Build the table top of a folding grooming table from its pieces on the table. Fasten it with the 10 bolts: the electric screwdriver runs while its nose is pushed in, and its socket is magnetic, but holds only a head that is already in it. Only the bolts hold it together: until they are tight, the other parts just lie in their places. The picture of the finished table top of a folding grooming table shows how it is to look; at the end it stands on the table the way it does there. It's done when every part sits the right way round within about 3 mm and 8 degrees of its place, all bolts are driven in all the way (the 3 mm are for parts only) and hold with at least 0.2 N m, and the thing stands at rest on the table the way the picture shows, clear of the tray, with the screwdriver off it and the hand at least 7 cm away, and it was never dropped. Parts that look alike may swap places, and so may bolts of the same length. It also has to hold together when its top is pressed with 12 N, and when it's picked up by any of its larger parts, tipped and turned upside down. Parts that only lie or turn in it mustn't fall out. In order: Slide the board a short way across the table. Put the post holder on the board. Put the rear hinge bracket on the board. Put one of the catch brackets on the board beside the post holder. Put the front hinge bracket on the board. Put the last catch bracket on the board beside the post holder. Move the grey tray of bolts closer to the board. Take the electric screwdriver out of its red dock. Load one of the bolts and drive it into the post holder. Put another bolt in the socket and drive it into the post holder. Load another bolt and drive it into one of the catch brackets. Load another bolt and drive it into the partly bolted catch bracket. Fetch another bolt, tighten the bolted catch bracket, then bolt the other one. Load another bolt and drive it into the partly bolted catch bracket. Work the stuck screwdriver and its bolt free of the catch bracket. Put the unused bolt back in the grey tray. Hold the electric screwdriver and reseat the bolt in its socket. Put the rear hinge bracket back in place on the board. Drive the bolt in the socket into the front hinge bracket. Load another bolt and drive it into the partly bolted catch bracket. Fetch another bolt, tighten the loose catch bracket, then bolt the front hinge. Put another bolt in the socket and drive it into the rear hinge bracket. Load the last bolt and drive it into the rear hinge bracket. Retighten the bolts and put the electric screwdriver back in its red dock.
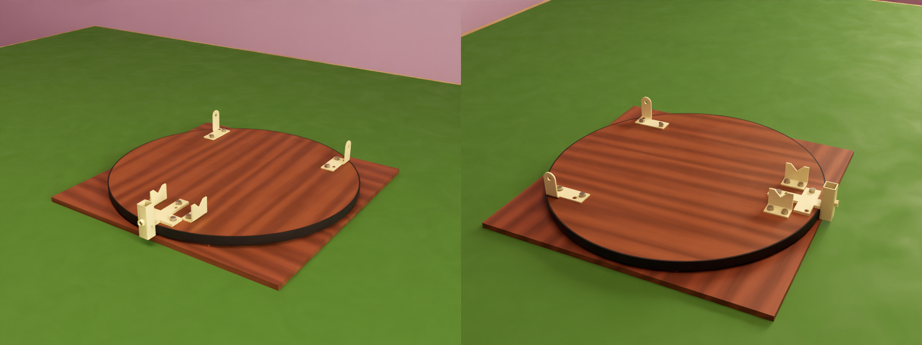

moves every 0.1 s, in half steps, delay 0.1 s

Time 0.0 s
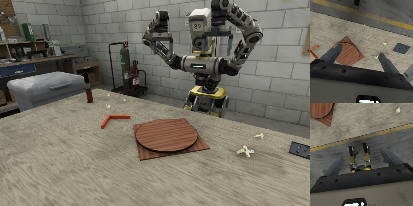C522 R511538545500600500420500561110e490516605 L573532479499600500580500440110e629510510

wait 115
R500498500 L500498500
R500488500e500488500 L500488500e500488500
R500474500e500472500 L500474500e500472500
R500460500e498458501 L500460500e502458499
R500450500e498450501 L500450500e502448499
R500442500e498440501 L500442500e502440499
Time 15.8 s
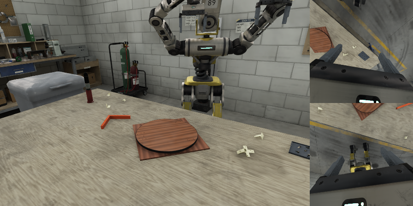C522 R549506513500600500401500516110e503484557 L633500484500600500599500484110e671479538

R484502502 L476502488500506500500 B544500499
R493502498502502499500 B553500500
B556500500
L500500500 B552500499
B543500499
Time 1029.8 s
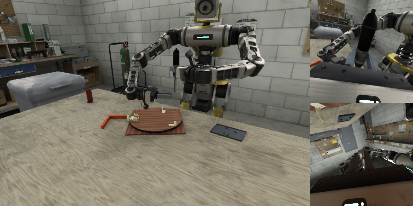C522 R519582478598504481519501598017e474547552 L522546482456500590590503544030e611543465

R510490500499500498494
R506494498
R504498499
hold
hold
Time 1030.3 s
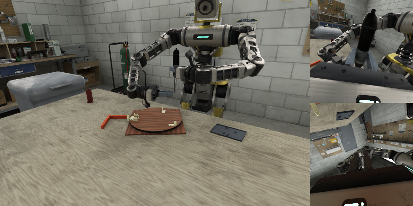C522 R521580478598504481519501598014e474546553 L522546482456500590590503544030e611543465

hold
hold
hold
hold
hold
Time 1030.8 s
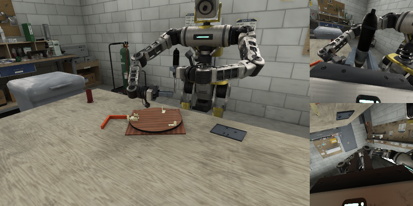C522 R521580478598503481519501598014e474546553 L522546482456500590590503544030e611543465

hold
hold
hold
hold
hold
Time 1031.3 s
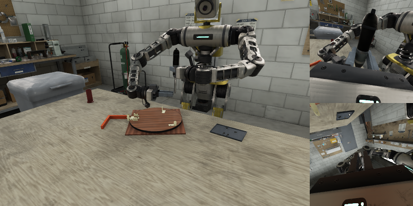C522 R521580478598503481519501598014e474546553 L522546482456500590590503544030e611543465

hold
hold
hold
hold
hold
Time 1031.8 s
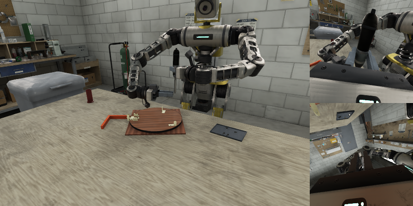C522 R521580478598503481519501598014e474546553 L522546482456500590590503544030e611543465

hold
hold
hold
hold
hold
